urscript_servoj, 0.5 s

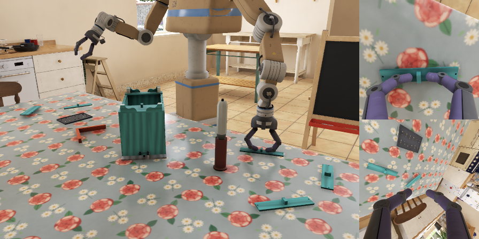R joints 23 7 10 98 -50 -75 15, 546 -299 300, 67 3 -74, 65 46 60, 29, tips 0 -23 146, 0 22 146. L joints -8 51 -10 40 -48 -10 -13, 120 621 3, 0 0 -100, -66 75 0, 25, tips 0 21 130, 0 -21 130. Torso joints 677. Base. Camera 892 1343 494, -47 -82 -33, -86 51 -1
servoj([0.3944, 0.1251, 0.1680, 1.7140, -0.8777, -1.3027, 0.2620]) # right
rq_move(197) # right
set_thumb([0.000, -0.023, 0.146]) # right
set_index([0.000, 0.022, 0.146]) # right
servoj([-0.1421, 0.8980, -0.1764, 0.6913, -0.8458, -0.1794, -0.2200]) # left
rq_move(204) # left
set_thumb([0.000, 0.021, 0.130]) # left
set_index([0.000, -0.021, 0.130]) # left
set_torso([0.677])
set_base([0.000, 0.000, 0.0000])

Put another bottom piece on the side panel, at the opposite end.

set_thumb([0.000, -0.023, 0.145]) # right
servoj([-0.1403, 0.8975, -0.1774, 0.6881, -0.8457, -0.1773, -0.2221]) # left
rq_move(229) # left
set_thumb([0.000, 0.015, 0.130]) # left
set_index([0.000, -0.013, 0.130]) # left
set_base([0.000, 0.000, 0.0003])
